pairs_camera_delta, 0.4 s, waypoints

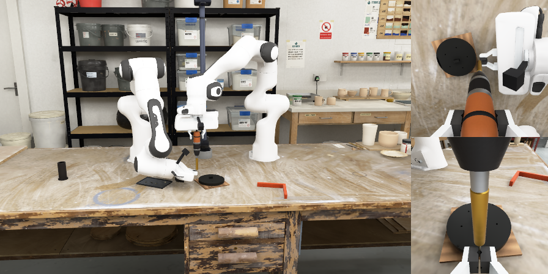R -54 168 1636, 91 17 38, 34 22 -91, 2. L -41 -3 1602, 0 97 23, -98 5 -21, 32. Camera 618, 0 -97 -24

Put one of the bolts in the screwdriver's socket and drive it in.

R: position x=+1 y=-2 z=+0 rotation rx=+0.0 ry=+0.0 rz=-0.1 grip=-1 | L: position x=+2 y=+2 z=+0 rotation rx=+0.2 ry=+34.7 rz=+8.8 grip=-32
